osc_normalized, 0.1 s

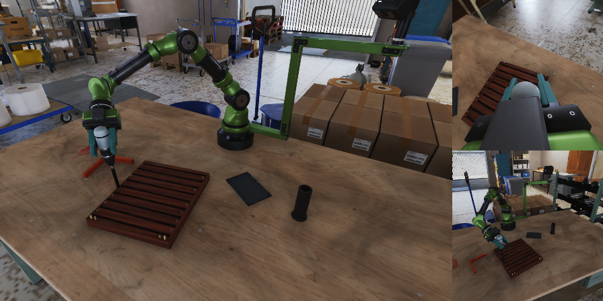R 543 -138 204, 57 58 -58, 71 -71 0, 41. Camera 871 459 586, -72 -42 -54, -51 86 1

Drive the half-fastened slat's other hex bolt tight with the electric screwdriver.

[0.001, 0.001, -0.005, 0.000, 0.000, 0.000, 0.33]
